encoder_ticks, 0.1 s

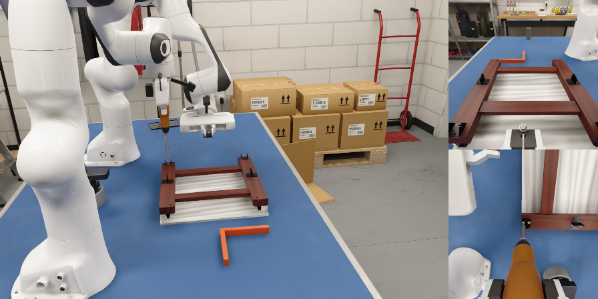R joints 4 4 65 128 -4 49 71, 255 132 257, 0 2 -100, 1 -100 -2, 35. L joints -40 15 39 154 82 68 16, 401 182 141, -1 -97 -25, -100 1 0, 2. Camera 319 -1138 618, 9 92 -38, 99 -11 -3
2094,2092,2783,3510,2002,2607,2855,35,1588,2221,2495,3802,2977,2818,2226,2

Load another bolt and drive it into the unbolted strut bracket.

2087,2079,2781,3487,2019,2637,2835,0,1588,2221,2496,3802,2977,2817,2226,0
